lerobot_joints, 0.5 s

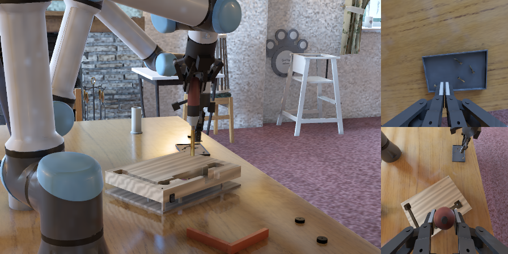R joints 22 -3 107 117 65 -61, 439 -18 299, 3 46 -89, 100 -7 0, 33. L joints -9 18 114 129 88 157, 586 360 62, -5 -5 -100, 23 97 -6, 1. Camera -56 -1439 525, 32 92 -22, 95 -32 2
{"right_j1.pos": 21.6, "right_j2.pos": -3.1, "right_j3.pos": 107.4, "right_j4.pos": 116.5, "right_j5.pos": 65.4, "right_j6.pos": -61.4, "right_grip.pos": 38, "left_j1.pos": -9.3, "left_j2.pos": 17.7, "left_j3.pos": 114.1, "left_j4.pos": 129.3, "left_j5.pos": 88.0, "left_j6.pos": 157.4, "left_grip.pos": 2}

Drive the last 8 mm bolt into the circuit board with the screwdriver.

{"right_j1.pos": 26.7, "right_j2.pos": 9.7, "right_j3.pos": 90.3, "right_j4.pos": 114.9, "right_j5.pos": 66.3, "right_j6.pos": -55.8, "right_grip.pos": 27, "left_j1.pos": -9.1, "left_j2.pos": 20.1, "left_j3.pos": 107.2, "left_j4.pos": 115.8, "left_j5.pos": 81.9, "left_j6.pos": 139.4, "left_grip.pos": 0}
